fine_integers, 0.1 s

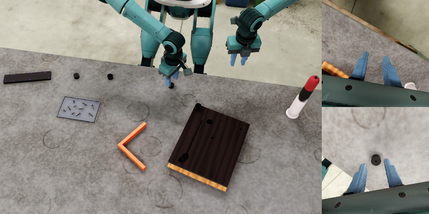R 477 37 803, 0 0 -100, 86 -50 0, 35. L 419 276 891, -1 0 -100, -26 96 0, 29. Base. Camera 1261 121 1830, -53 -9 -84, -17 99 0
47731,3749,80338,27200,15653,-55,3516,41891,27607,89150,4166,-31057,0,2924,0,0,0

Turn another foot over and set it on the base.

47829,3765,79538,27201,15654,-56,3516,41889,27610,89150,4180,-31061,0,2924,0,0,0
